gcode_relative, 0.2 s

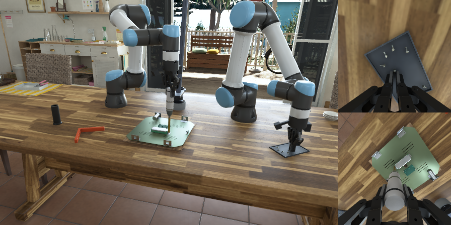R 423 57 1000, 1 -1 -100, -68 -73 -1, 35. L 412 630 788, 0 0 -100, -99 -17 0, 5. Camera 1522 347 1338, -90 -24 -37, -26 96 1

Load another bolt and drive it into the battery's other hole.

T1 G91 G1 X0.2 Y-1.0 Z-2.0 A0.0 B0.0 C0.0 S22.9
T2 G91 G1 X-0.3 Y0.2 Z-0.3 A0.0 B0.0 C0.0 S7.1
